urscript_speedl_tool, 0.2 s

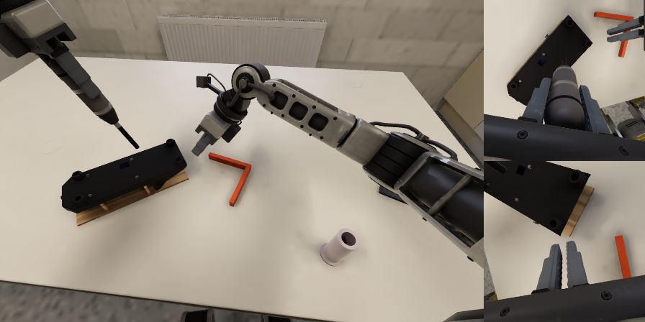R -105 373 352, -59 80 -8, 31 32 90, 8. L -277 199 334, 21 98 3, 86 -16 -49, 35. Base. Head -6 50. Camera 480, 0 77 64, 100 0 0

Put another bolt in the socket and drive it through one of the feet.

speedl(in_tool([-0.179, 0.044, -0.129, -0.09, -0.19, 0.90]), a=5) # right
rq_move(234) # right
speedl(in_tool([-0.006, 0.068, -0.015, -0.23, 0.14, -0.77]), a=5) # left
rq_move(197) # left
set_base([0.000, 0.000, 0.00])
set_head([0.00, 0.00])
